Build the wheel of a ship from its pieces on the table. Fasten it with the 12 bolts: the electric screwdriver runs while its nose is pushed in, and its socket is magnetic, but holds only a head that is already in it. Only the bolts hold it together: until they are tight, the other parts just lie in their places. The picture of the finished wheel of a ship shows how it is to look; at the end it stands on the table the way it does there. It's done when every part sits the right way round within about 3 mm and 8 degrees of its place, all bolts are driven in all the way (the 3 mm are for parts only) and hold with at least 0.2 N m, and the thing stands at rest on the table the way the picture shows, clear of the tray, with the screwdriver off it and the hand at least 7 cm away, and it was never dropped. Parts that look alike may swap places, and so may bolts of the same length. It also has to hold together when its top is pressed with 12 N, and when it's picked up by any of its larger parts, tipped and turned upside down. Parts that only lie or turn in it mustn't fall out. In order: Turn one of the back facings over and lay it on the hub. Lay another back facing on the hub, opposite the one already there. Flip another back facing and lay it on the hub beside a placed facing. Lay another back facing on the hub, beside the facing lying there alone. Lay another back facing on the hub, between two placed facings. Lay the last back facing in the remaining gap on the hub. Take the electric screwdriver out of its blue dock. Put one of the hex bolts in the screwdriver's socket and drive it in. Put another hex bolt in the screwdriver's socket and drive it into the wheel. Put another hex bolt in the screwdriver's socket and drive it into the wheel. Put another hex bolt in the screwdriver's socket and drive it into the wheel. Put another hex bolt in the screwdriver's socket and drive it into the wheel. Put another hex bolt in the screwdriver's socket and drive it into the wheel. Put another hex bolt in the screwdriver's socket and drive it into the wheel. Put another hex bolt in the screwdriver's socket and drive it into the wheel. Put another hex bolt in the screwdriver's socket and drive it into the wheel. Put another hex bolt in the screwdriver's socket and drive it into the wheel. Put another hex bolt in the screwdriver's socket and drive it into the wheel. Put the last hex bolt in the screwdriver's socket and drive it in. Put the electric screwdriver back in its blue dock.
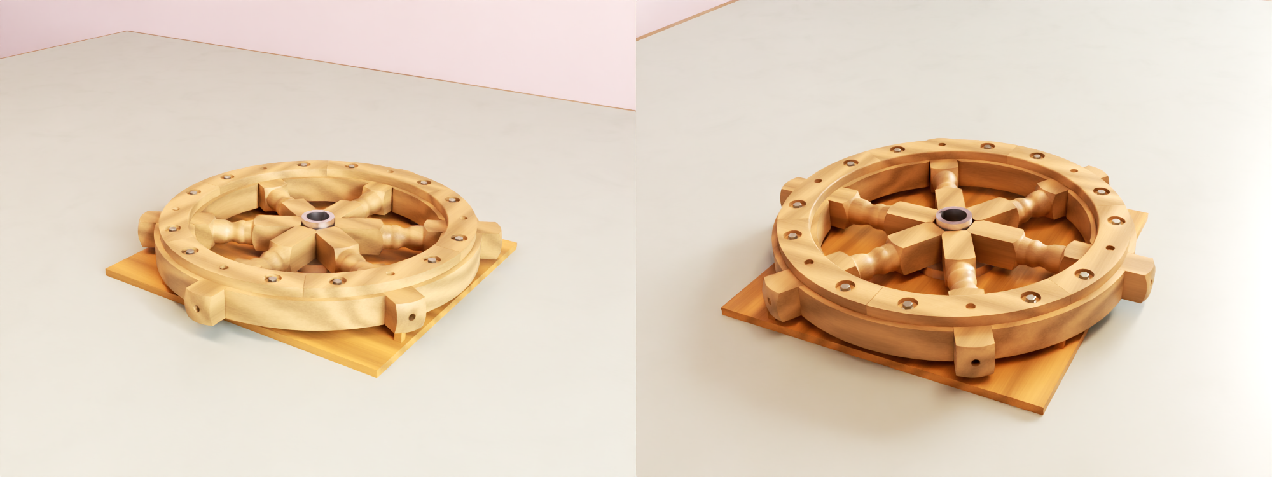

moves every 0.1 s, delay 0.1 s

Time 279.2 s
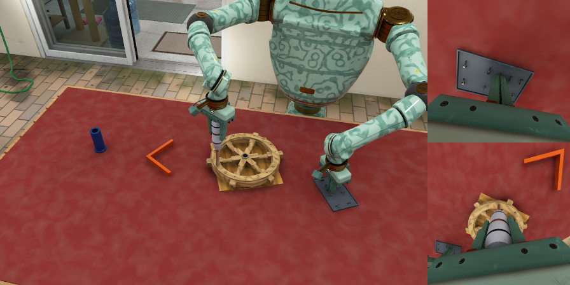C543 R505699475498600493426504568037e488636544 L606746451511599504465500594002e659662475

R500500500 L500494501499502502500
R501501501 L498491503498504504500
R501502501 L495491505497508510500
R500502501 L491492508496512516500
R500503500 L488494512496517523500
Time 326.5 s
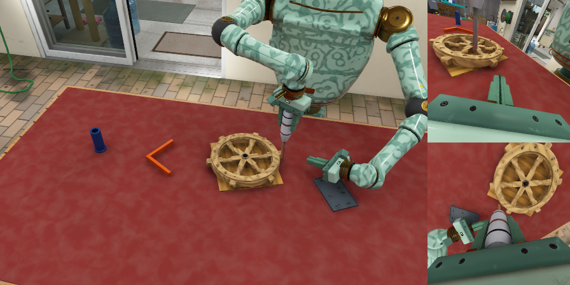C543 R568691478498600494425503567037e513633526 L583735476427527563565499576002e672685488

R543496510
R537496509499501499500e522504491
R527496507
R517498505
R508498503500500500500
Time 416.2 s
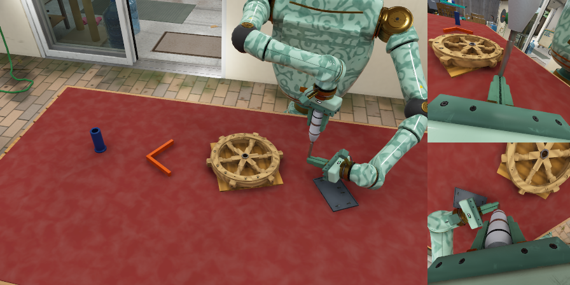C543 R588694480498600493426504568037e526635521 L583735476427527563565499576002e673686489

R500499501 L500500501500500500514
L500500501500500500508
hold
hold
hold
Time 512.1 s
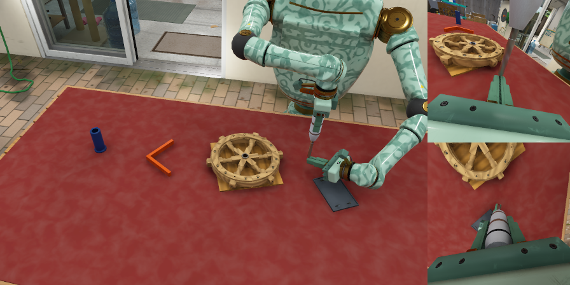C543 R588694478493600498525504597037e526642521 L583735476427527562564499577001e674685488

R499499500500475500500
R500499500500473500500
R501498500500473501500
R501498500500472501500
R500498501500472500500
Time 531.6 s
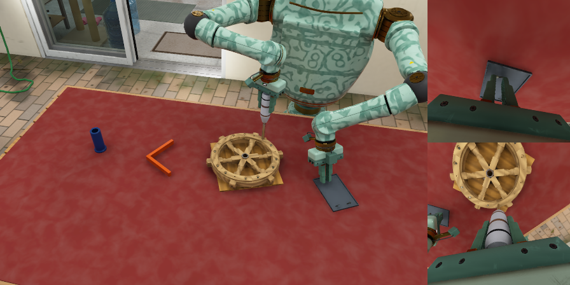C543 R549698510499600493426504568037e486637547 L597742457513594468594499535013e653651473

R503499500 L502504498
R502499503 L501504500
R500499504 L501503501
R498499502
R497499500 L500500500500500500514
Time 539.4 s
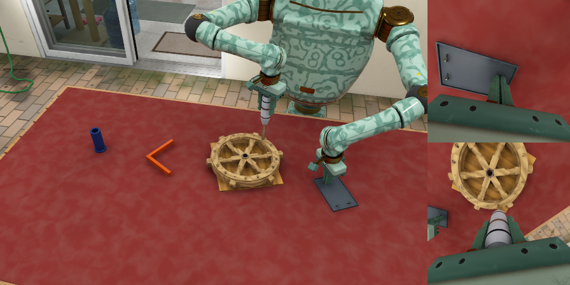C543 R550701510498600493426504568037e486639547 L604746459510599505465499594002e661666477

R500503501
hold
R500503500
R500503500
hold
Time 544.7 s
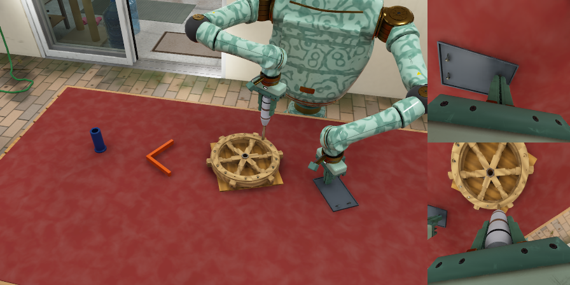C543 R550701510498600493425503566037e486639547 L604745459510599505465499594002e662665476

R500494500 L495492503497508510500
L492492505496512516500
L489494508496517523500
L486495509496521529500
L485496512498524532500
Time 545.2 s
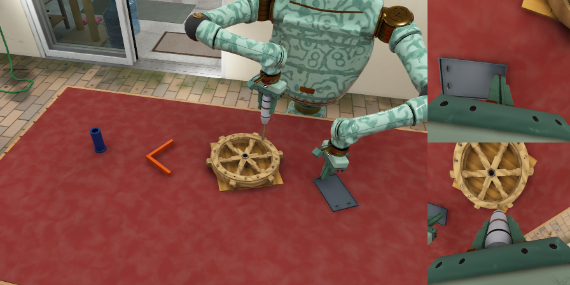C543 R550700510498600493423503564037e486638547 L599742461482598499486499599002e673666478

R500498501 L485495514501525534500
L485494516504525534500
L487493516507524534500
L489492516510524533500
L490491516512524532500
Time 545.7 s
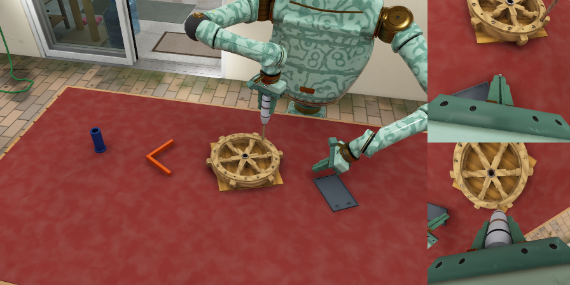C543 R549699510498600493423503564037e486638547 L589740468434572524532498595002e688675487

L490491516514522529500
L492491515514519524500
L494492511511515518500
L497494507508510512500
L498497504504505506500
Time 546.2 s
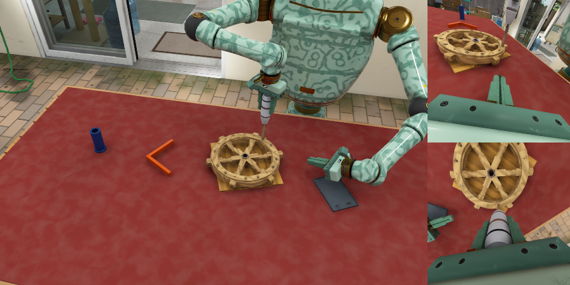C543 R549700510498600493423503564037e486638547 L584735476426531560563499578002e676685490

L499499502502502502500
hold
hold
hold
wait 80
R501495500
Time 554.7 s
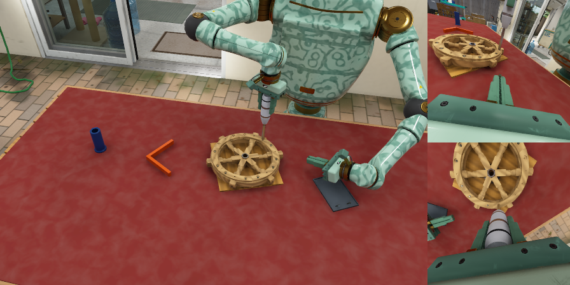C543 R549700510498600493423503564037e486638547 L583735476427527563565499576002e672686489

R502492499
R507489495
R513488490500501500500
R521489484
R528490479
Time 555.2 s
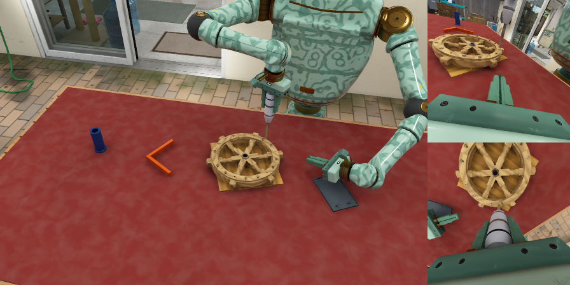C543 R555695506498600493424503565037e491635542 L583735477427527563565499576002e672686489

R535491474499501500500
R539493471
R541494470499502499500
R540494470
R536493473
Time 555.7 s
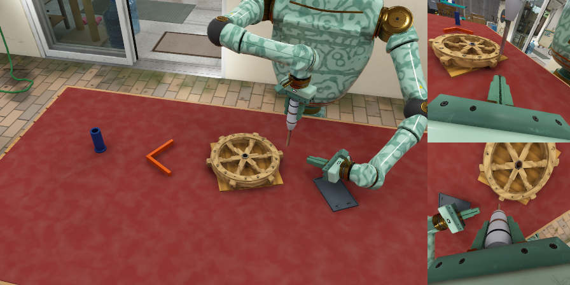C543 R572692492498600493426503567037e506634530 L583735476427527563565499576002e672686489

R532493478500501500500
R523494485
R515496490
R506497495
R502498499
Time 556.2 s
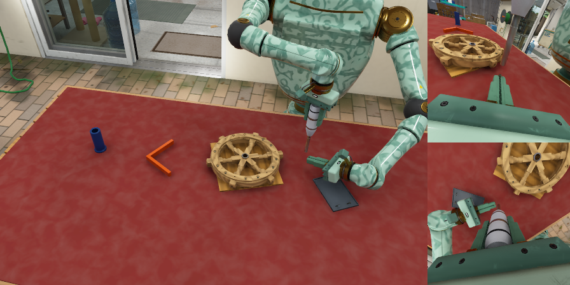C543 R585690482498600493426503567037e523632522 L583735476427527563565499576002e672686489

Re498504500
hold
hold
hold
hold
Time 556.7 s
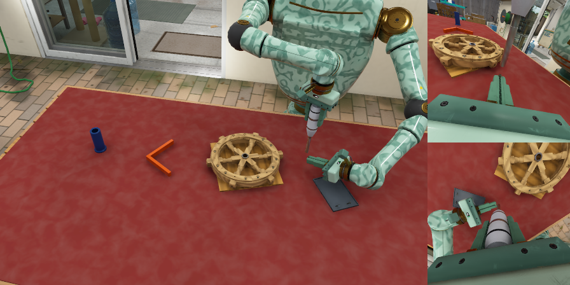C543 R585690482498600493426504567037e523634522 L583735476427527563565499576002e673687489

hold
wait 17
R501499500
R502501499
R504503498
R505504497
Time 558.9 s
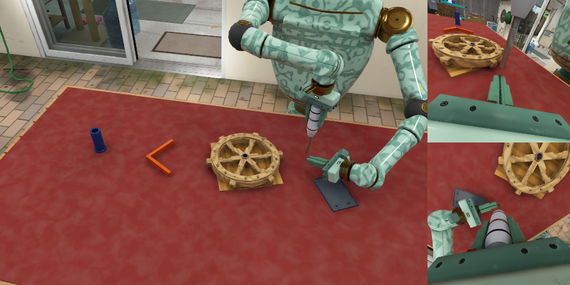C543 R586691482498600493426503567037e524634522 L583735476427527563565499576002e673687489

R505504497
R504503497
R502501498
R501501500
R501501501
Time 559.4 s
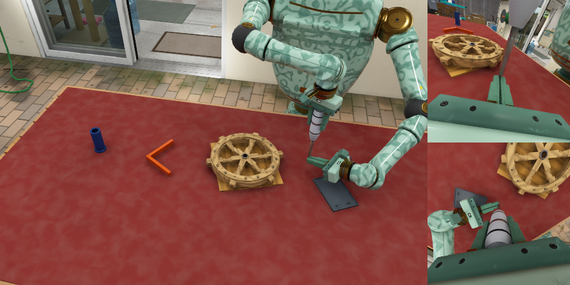C543 R588693480498600493426503567037e526635521 L583735476427527563565499576002e673687489

R500501501
R500500500499507500500
R499499500499517500500 L500498501
R500499500500524500500 L500498501
R501499500499526500500
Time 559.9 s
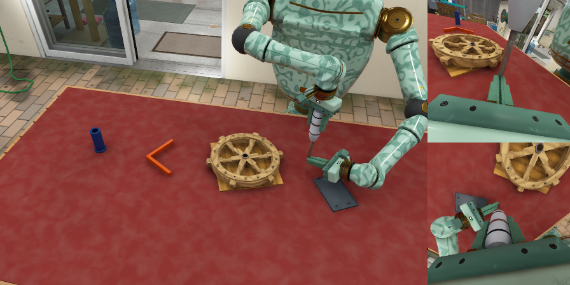C543 R588694480497600494438503578037e526636521 L583735476427527563565499576002e673687489

R501499501499526500500
R500499501499526500500
R499499501499526500500
R499499500499526500500
R499498499500526500500e500508500
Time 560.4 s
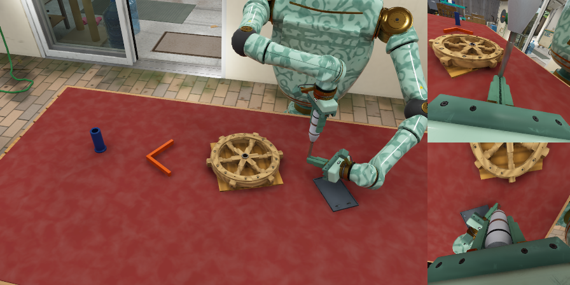C543 R588694479495600495482504598037e526638521 L583735476427527563565499576002e673687489

R500498499500526500500
R501499501499525500500
R501499502499525501500
R500498502499512500500
R499498501499491500500
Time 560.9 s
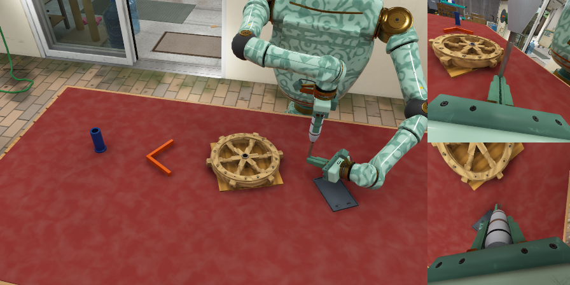C543 R588695478493600498527503596037e526642521 L583735477427527563565499576002e673687489

R499498500500476500500
R500498500500473501500
R501498500499473501500
R501498501499472500500
R501498501499472500500
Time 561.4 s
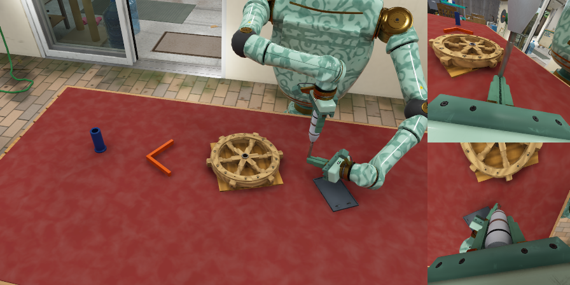C543 R588695479495600496485503599037e526639521 L583735476427527563565499576002e673687489

R500499501499472500500
R500499500500472500500e500498500
R500498500500473500500
R500499500499474500500
R501499500499473500500
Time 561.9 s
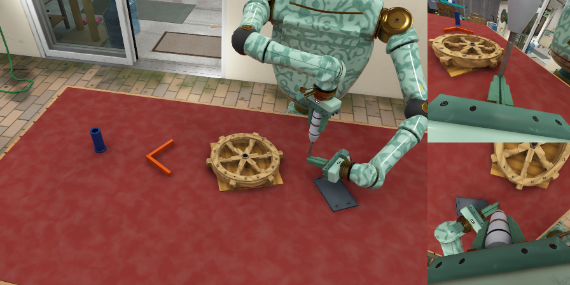C543 R588695480497600493439503579037e526637521 L583735476427527563565499576002e673687489

R501499501500482500500
R500499501499496500500
R500499501499504500500
hold
hold
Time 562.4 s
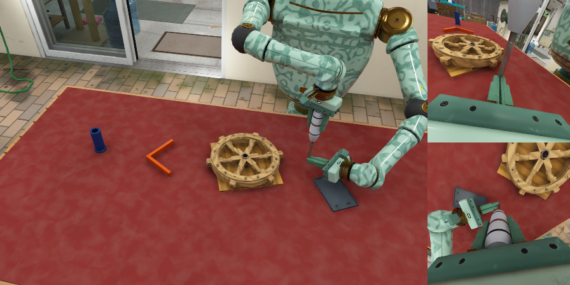C543 R588695480498600493426504567037e526636521 L583735477427527563565499576002e673687489

R500497500
hold
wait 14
R500497500
hold
hold
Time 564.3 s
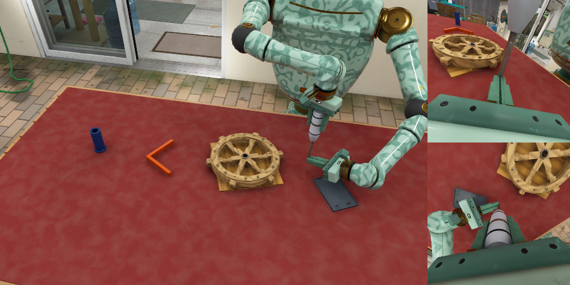C543 R588694480498600493426504568037e526636521 L583735476427527563565499576002e673687489

R501497501
hold
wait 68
R500499500
hold
R500499500
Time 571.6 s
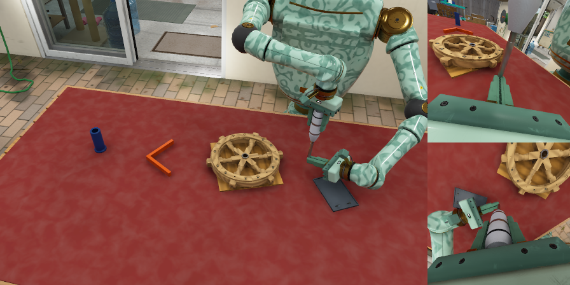C543 R588694480498600493426503568037e526635521 L583735476427527563565499576002e673687489

L500500501500500500514
L500500501500500500508
hold
hold
hold
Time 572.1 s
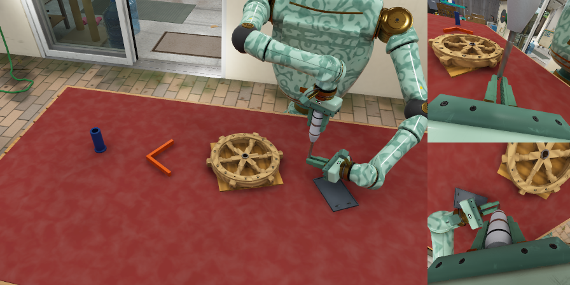C543 R588695480498600492426504568037e526636521 L583735477427527563565499576009e673687489

hold
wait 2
R500497501 L502499499
R500495501 L504500497
R498493503 L507500494499499499500
R494490506 L509499490498497498500
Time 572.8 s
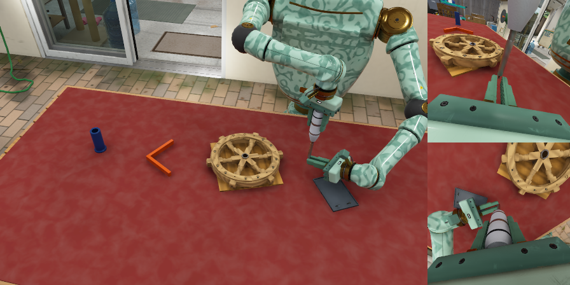C543 R588694480498600492426504568037e526635521 L584735476427527563565499576009e673687489

R485489511 L510498486496491495511
R475489517 L510498483494484492500
R466491523 L508497481493478487500
R459493527501500500500e457499520 L506496479492471482500
R459495528 L505495478493469481500
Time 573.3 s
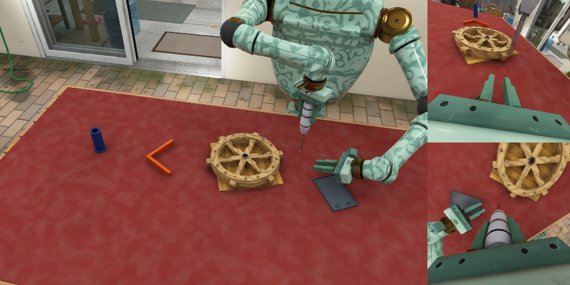C543 R578690487498600492426504567037e515632525 L590735467420541544547498588020e685683491

R463497526 L505495481495471482500
R467498523 L505496482497473483500
R467498522 L505497483499474484500e504483493
R466499522 L506499483502473483500
R464501523 L507500481503471481500
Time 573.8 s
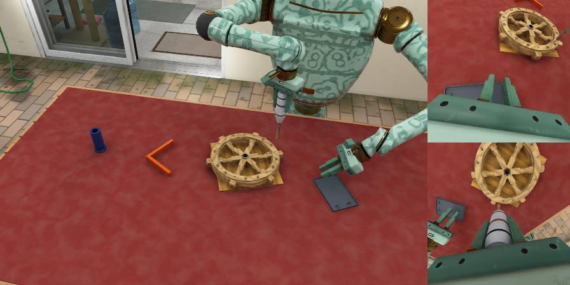C543 R559689500498600492426504568037e495632538 L594733457428569499498499600020e696671489

R460504526 L509501478505467480500
R459507527 L511502478508465479500
R462510525 L512503479512464479500
R469510521 L512503481514464480500
R479508515 L512503484516464482500
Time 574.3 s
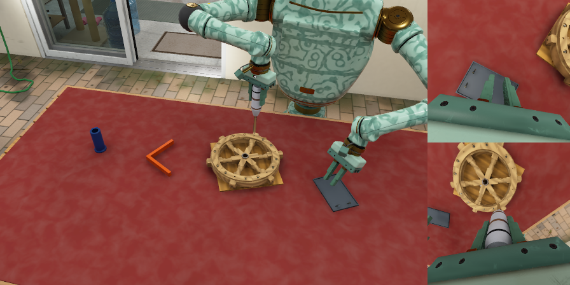C543 R539692513499600492426504568037e480633556 L601734447465591477443498582020e686669483

R487504509 L511503487519464484500
R494501504 L510504489521464487500
L508506490522464490500
L506507492523465493500
L503507493522466496500
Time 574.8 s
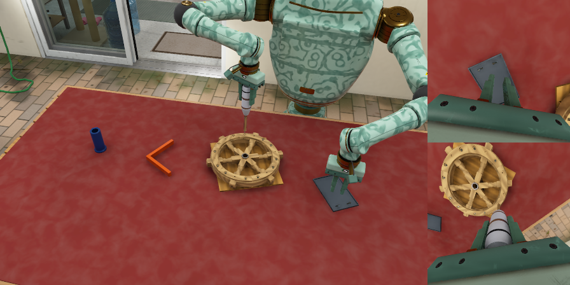C543 R532695517498600493426504568037e476634563 L607735442499600500404499529020e666666477

L501507493520470499500
L501506494516475501500
L501504495511483501500
L502503497506489501500
L501501499503495501500
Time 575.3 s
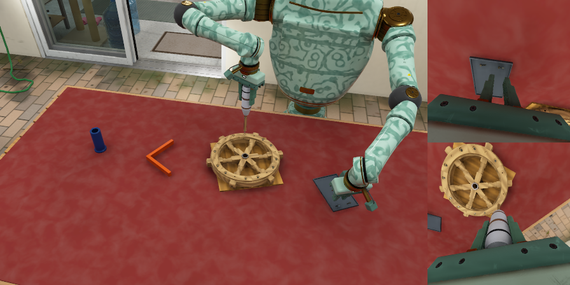C543 R532695517498600493426504568037e476634563 L607738440493594532402500480020e648667477

hold
hold
hold
hold
hold
hold
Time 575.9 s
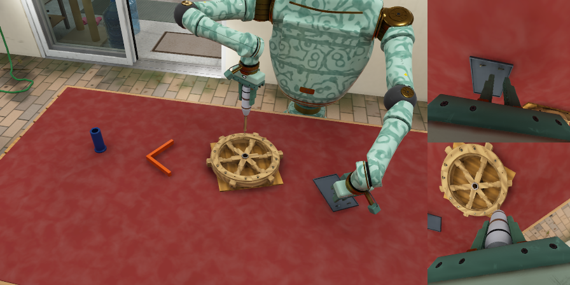C543 R532695517498600493426504568037e476634563 L607739440491593534403500475020e646667478

hold
hold
hold
hold
hold
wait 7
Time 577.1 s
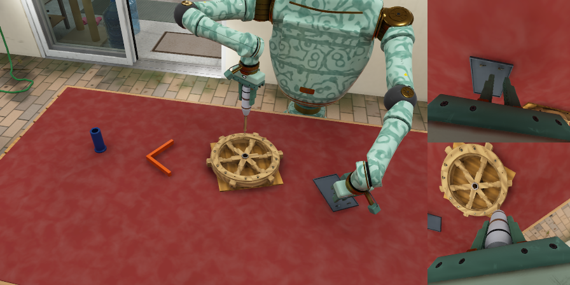C543 R532695517498600493426504568037e476634563 L607739440491593534403500475020e646667478

hold
hold
hold
hold
hold
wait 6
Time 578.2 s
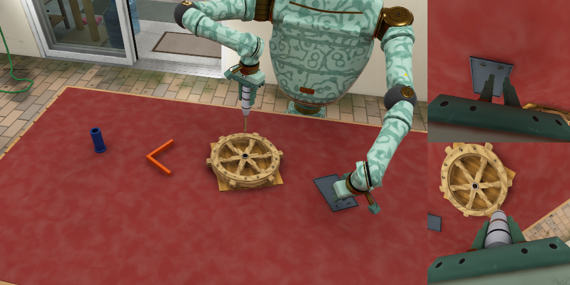C543 R532695517498600493426504568037e476634563 L607739440491593534403500475020e646667478

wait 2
R500499501 L500500500
R500501501 L500502500
R500503501 L500504500
R500504500 L500506500499500500500
R500504500 L500508500
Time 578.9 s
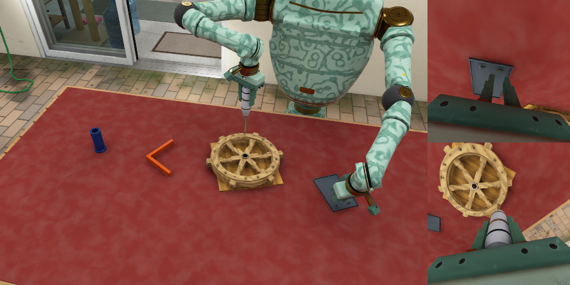C543 R532696517498600493426504568037e476635564 L607740440491594534403500475020e644667478

R501503500 L500508500
R501502501 L500507500
R502501501 L500506500
L500505500
R500499502 L500503501
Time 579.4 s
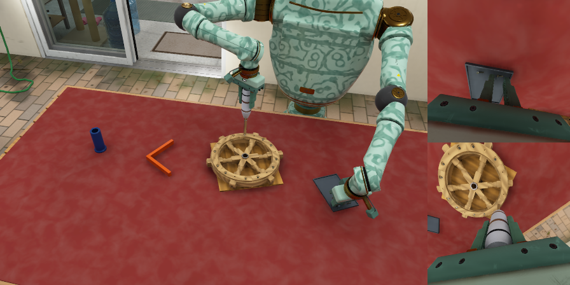C543 R532698517498600493426504568037e476636563 L607744440491594534403499475020e640668480

R499499503
R498499501 L501500500
R498498499 L500500500500499500491
R501498498
R504499499
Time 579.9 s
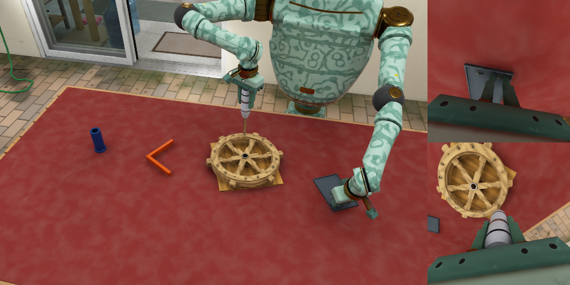C543 R532698517499600493426504568037e475636564 L607745440491594534403499474013e638668480

R504499501 L501500500500500500497
R502498503
R498498503 L500500500499500500497
R496498501 L500500501499501500497
R498498499 L501500501500500500506
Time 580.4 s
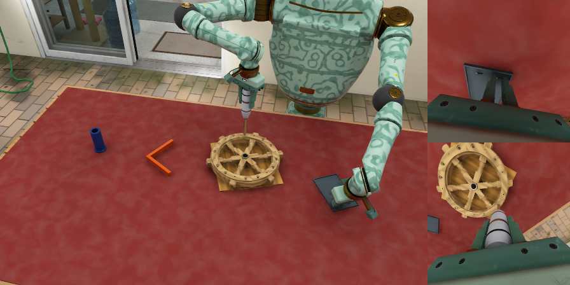C543 R532698517498600492426504567037e476636563 L607745440491594533403499475013e638668480

R500499497
R501499499
R501499502
R501499502
hold
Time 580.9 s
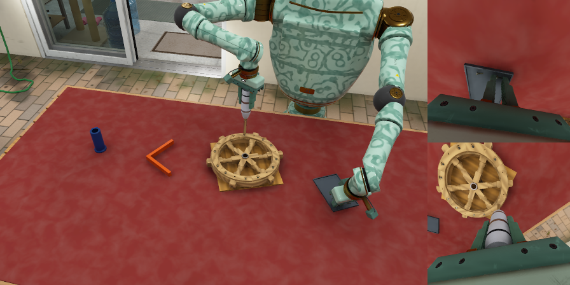C543 R532699517498600493426504568037e476636563 L607745440491594533403499474013e639669480

R501499501
hold
hold
hold
hold
hold
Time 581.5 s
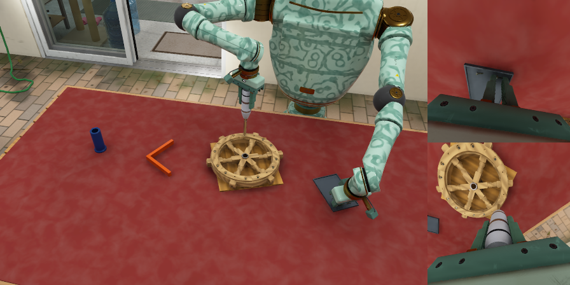C543 R532699517498600492426504568037e476636563 L607745440491594533403500474013e639669480

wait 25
L500499500
R500499501 L500498500
R500500501 L500496500
R500502501 L500495501
R501502500 L501494503
R500502500 L502495505
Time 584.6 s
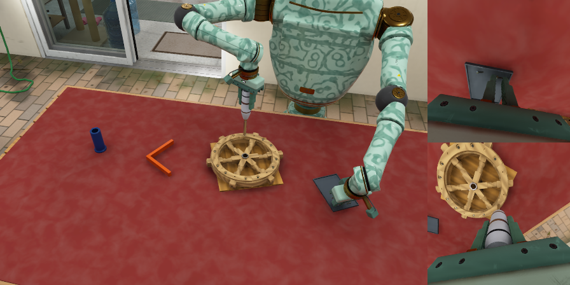C543 R532700517498600492426504568037e476637563 L607744440491594533403500474013e640668480

R500503501 L502497507
R500503501 L502499508
R500503501 L502502507
R500503500 L502504505
L501504503
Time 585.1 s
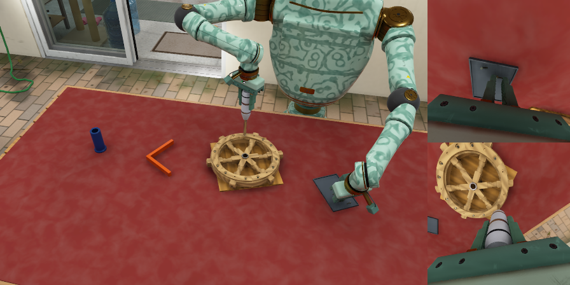C543 R532700517498600493426504568037e476637563 L608743443491594533403500474013e649670478

L500503501
L500502500
R500503501
L500500500500500500514
L500500500500500500507
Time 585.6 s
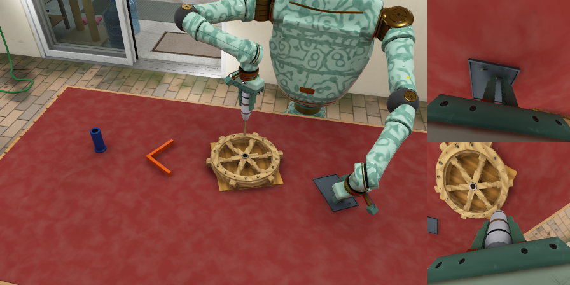C543 R532701517498600493426504568037e476637563 L608745443491594533403500474013e649670479

hold
hold
hold
hold
L500499500
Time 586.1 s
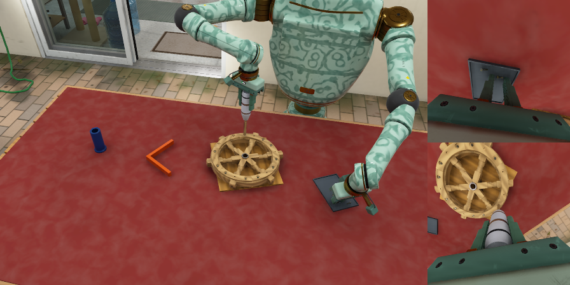C543 R532701517498600493426504568037e476637563 L608745443491594534403500475020e649671479

R500503501 L500498500
L500496500
L500494500
L500493500500499500500
R500503501 L499492500499496500500
